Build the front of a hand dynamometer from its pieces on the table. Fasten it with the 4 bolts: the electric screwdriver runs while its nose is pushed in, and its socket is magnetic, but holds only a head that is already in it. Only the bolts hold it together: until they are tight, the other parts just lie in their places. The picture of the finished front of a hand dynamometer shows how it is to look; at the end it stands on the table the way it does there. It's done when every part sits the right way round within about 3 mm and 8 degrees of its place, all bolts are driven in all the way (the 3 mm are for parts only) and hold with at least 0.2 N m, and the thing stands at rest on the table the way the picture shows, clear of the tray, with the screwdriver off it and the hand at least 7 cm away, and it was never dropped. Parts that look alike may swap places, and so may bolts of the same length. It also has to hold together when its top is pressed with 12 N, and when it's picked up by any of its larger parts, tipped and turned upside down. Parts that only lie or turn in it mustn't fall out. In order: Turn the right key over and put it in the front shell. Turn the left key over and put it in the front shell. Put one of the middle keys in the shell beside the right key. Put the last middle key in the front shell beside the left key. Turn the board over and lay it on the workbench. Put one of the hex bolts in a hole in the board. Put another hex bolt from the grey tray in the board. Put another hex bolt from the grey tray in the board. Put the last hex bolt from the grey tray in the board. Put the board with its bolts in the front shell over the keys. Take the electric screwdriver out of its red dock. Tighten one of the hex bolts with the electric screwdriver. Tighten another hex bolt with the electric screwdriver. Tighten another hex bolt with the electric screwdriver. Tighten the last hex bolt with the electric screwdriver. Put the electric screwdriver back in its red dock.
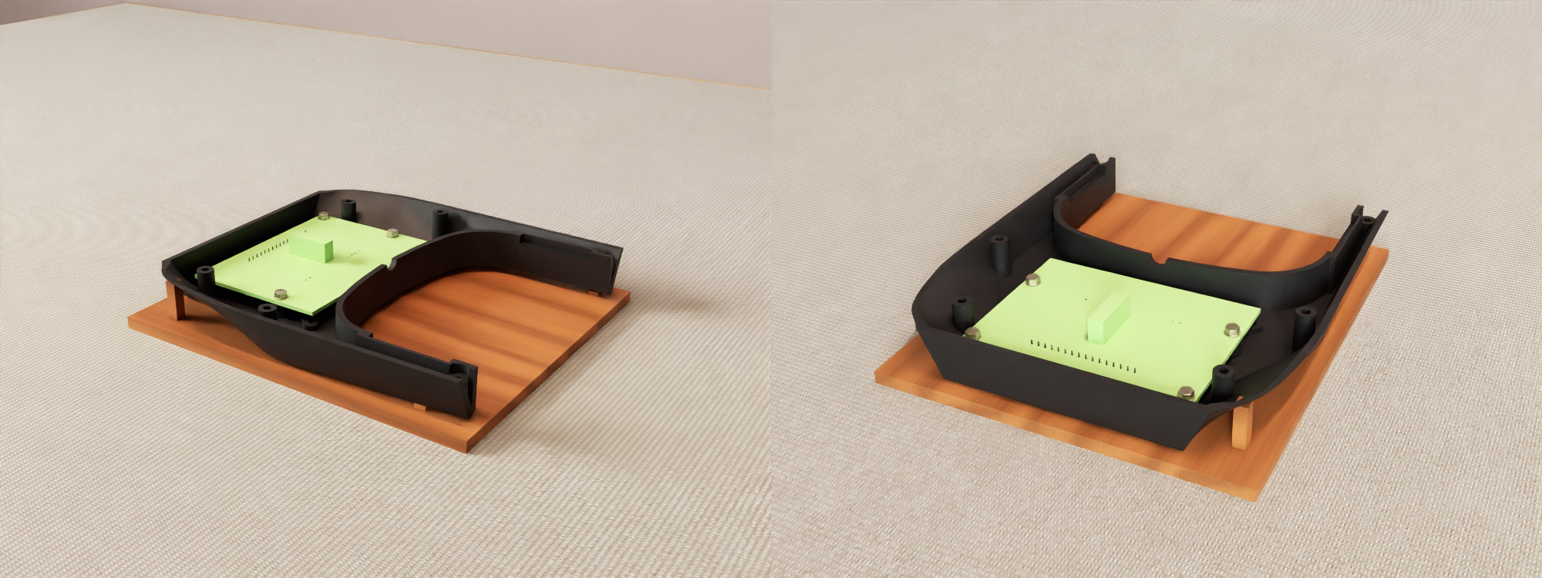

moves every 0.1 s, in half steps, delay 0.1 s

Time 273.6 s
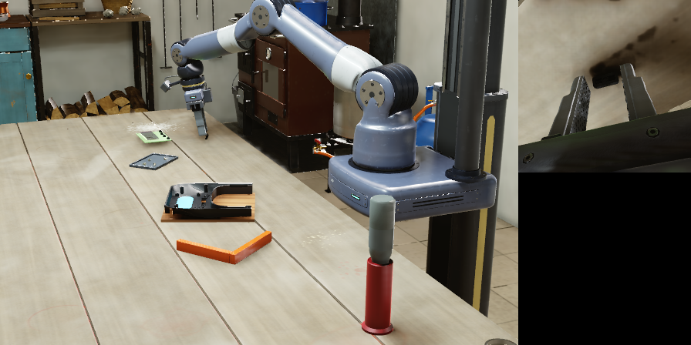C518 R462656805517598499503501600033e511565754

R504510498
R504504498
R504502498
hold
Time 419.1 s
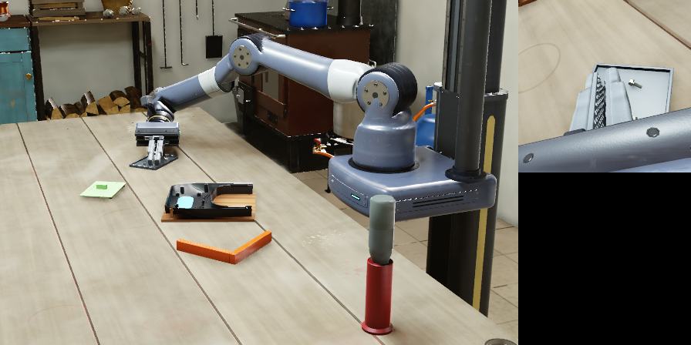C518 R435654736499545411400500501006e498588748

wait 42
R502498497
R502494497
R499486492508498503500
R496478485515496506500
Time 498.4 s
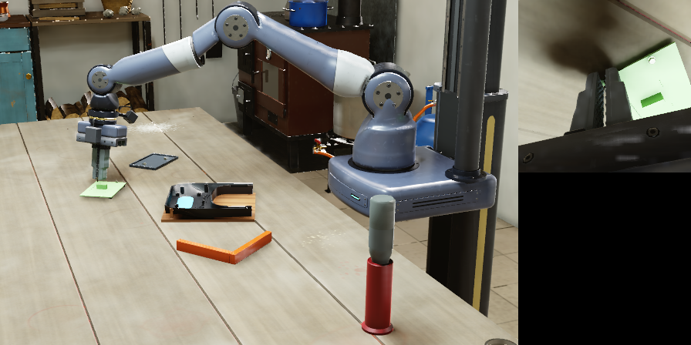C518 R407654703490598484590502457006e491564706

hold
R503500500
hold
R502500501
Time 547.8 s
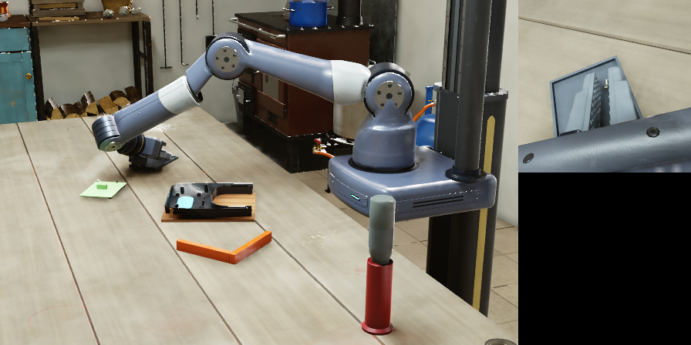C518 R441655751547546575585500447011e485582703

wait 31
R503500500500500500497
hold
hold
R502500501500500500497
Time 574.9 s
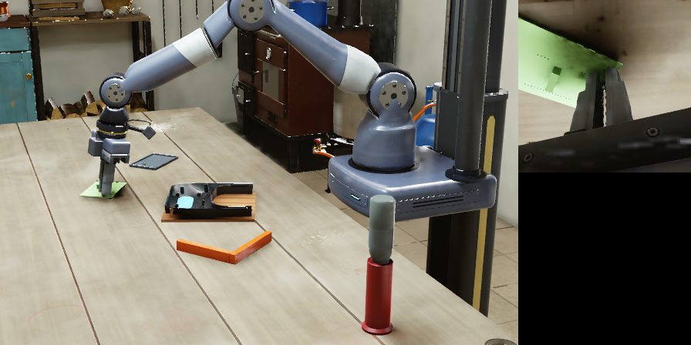C518 R415654677484599495555505417006e497554689

hold
R502500501
R502502501
hold
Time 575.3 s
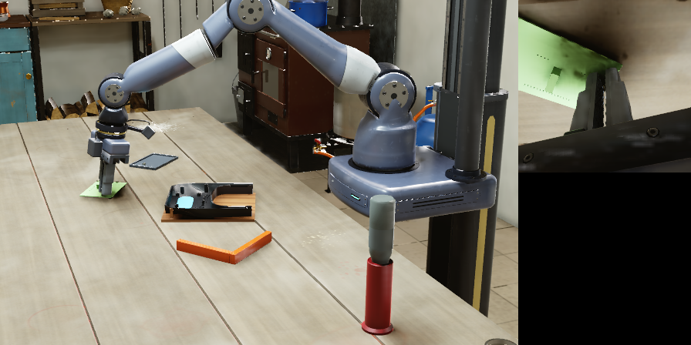C518 R415654677485599496555505417006e496554689

R502500501
R502500501
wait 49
R502500501500500500514
hold
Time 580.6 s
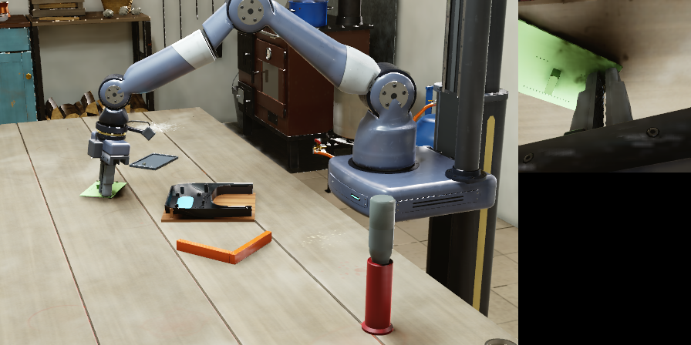C518 R415655677485599496555505417006e496554689

hold
hold
hold
hold
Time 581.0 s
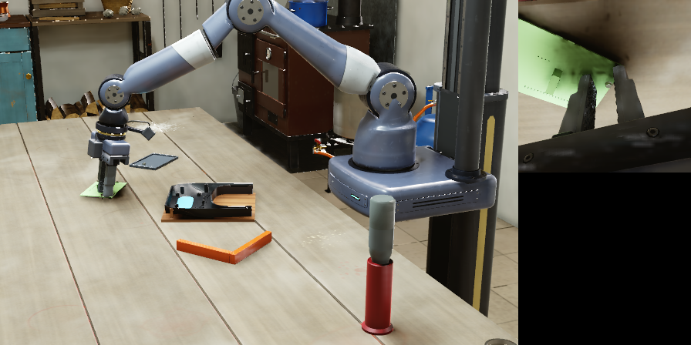C518 R415655677485599496555505417020e496554689

hold
hold
hold
hold
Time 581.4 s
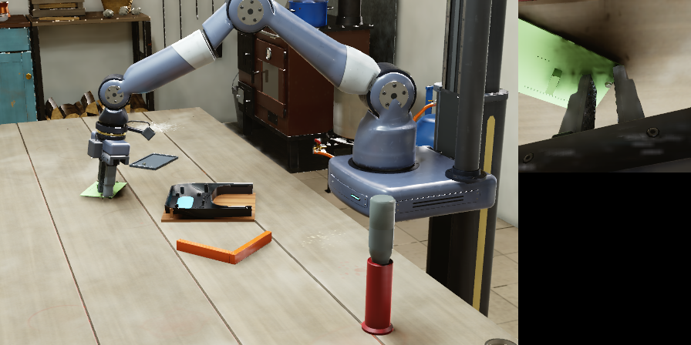C518 R415655677485599496555505417020e496554689

hold
hold
hold
hold
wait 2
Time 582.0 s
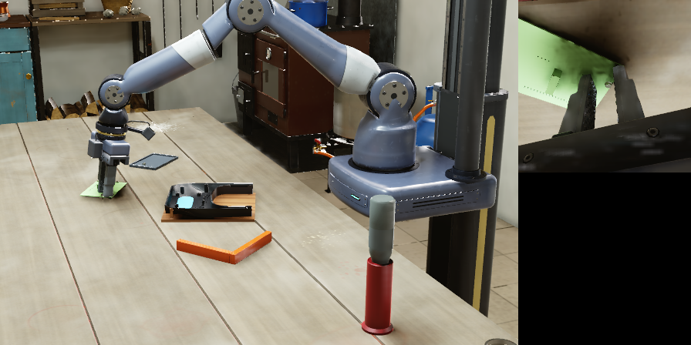C518 R415655677485599496555505417020e496554689

hold
hold
hold
hold
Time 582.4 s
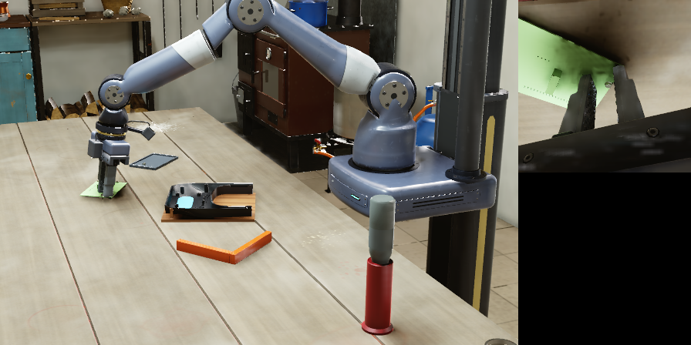C518 R415655677485599496555505417020e496554689

hold
hold
hold
hold
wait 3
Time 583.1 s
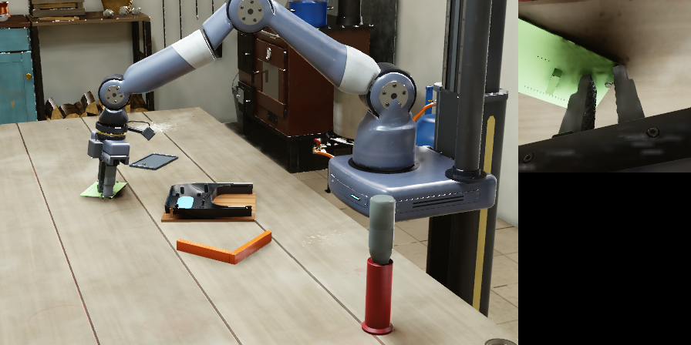C518 R415655677485599496555505417020e496554689

hold
hold
hold
hold
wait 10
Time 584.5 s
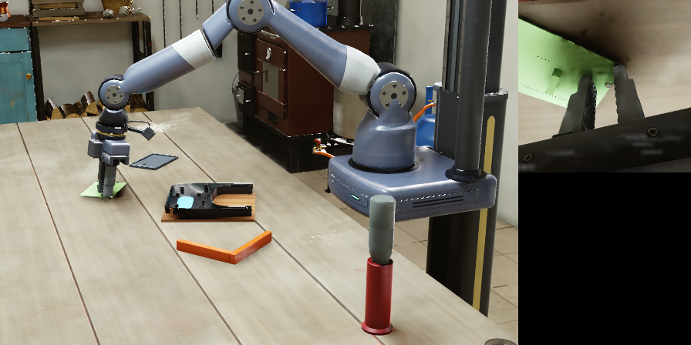C518 R415655677485599496555505417020e496554689

hold
hold
hold
hold
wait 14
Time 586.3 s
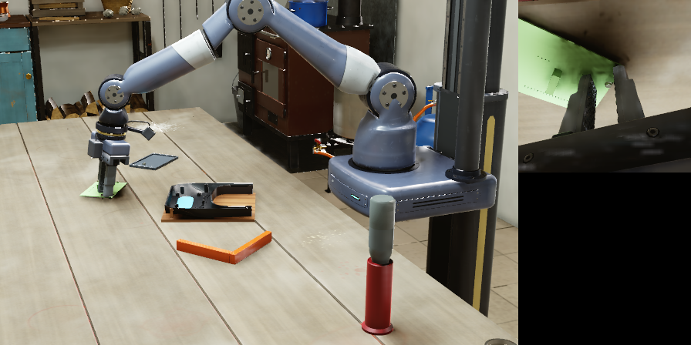C518 R415655677485599496555505417020e496554689

hold
hold
hold
hold
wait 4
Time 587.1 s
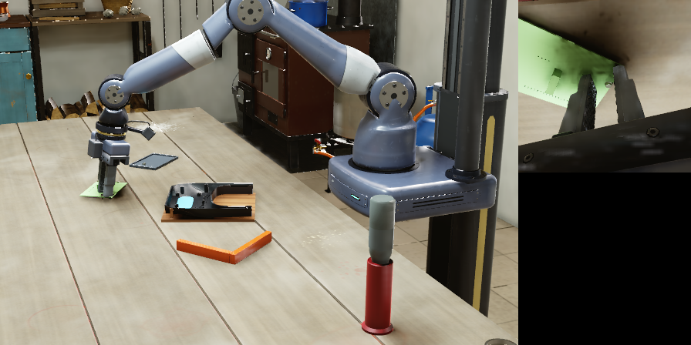C518 R415655677485599496555505417020e496554689

hold
hold
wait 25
R500494500
R500488500
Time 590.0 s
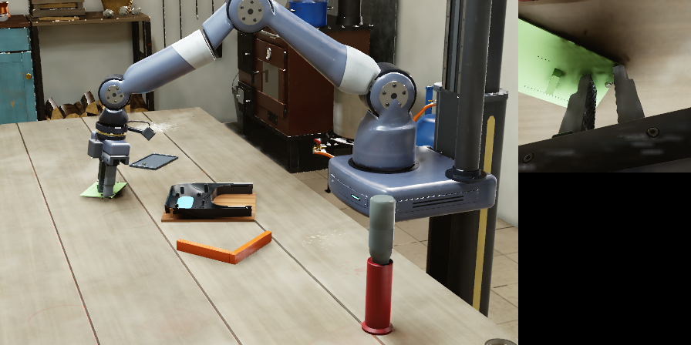C518 R415655677485599496555505417020e496554689

R503478502502498501500
R507470508503494502500
R507466518508486506500
R509466529515476511500
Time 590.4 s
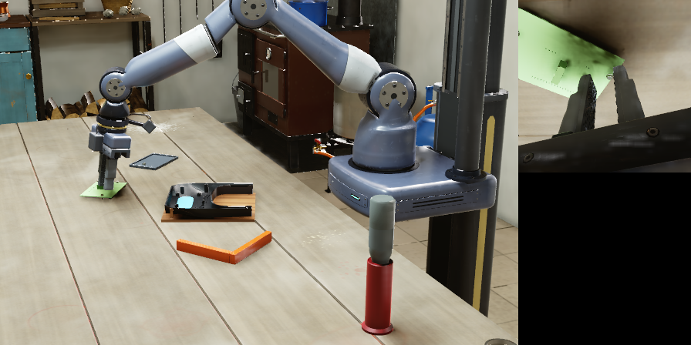C518 R416649679483599498559509420020e499550689

R510468540522466514500
R513472549528458516510
R514480555533454516500
R514486559535454516500
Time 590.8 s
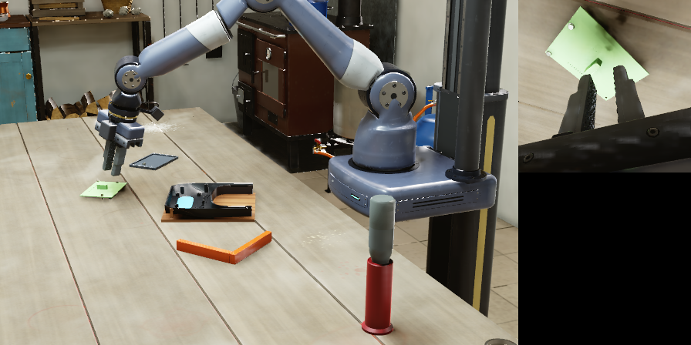C518 R418644691469594512580533449030e505541691

R515490561537454514500
R516494559538456513500
R515498561540456510500
R512502561541458508500
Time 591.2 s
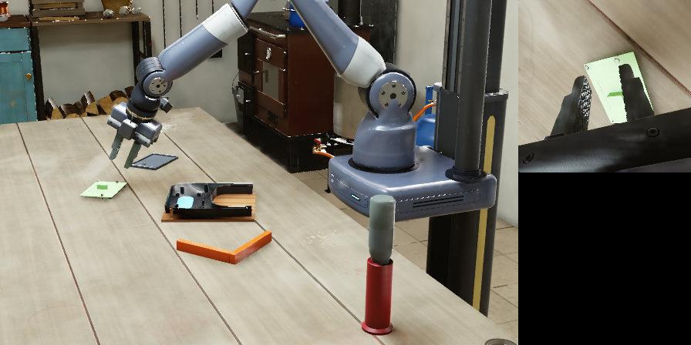C518 R421643704455586525587549490030e510536693

R514502559544460507500
R515500558545462506500
R516500556545464503500
R513502557544466500500
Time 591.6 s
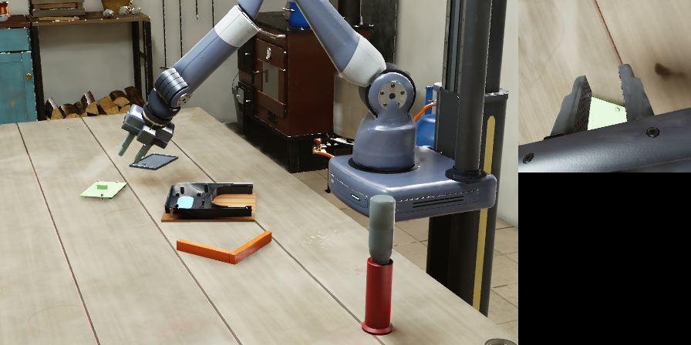C518 R424644715444575536583549527030e511535696

R511504553544468500500
R512508551547470500500
R512512551548472498500
R511516553552472496500
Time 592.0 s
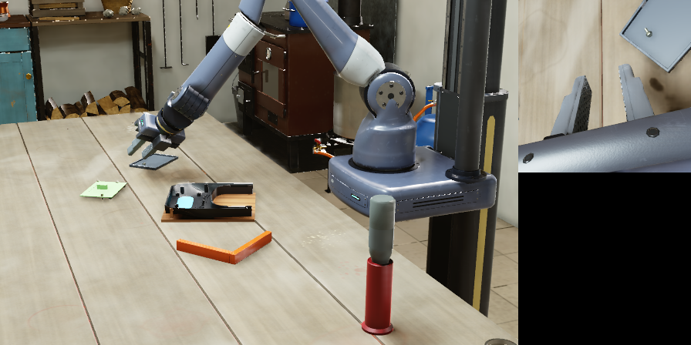C518 R427646726436562546574533559030e508537699

R509516551550474497500
R510516544544476495500
R508514536535484496500
R508510523524490498500
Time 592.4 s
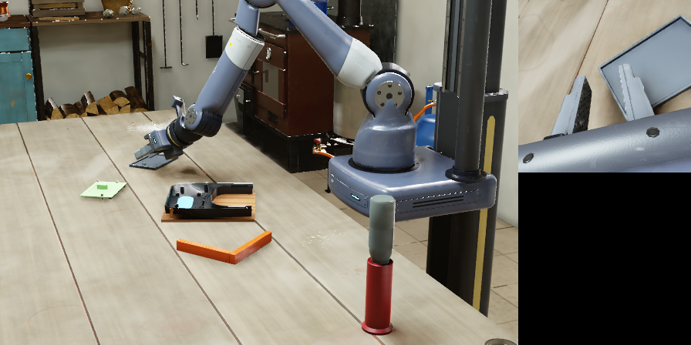C518 R429650736430548552563507578030e503544703

R506504512513494499500
hold
hold
hold
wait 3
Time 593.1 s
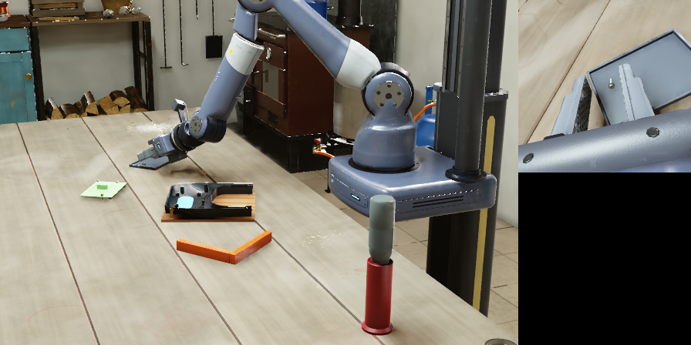C518 R430650737429546553561503579030e502545704

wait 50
R502498501500500500481
R500500500
R499502502500502500500
R496506505
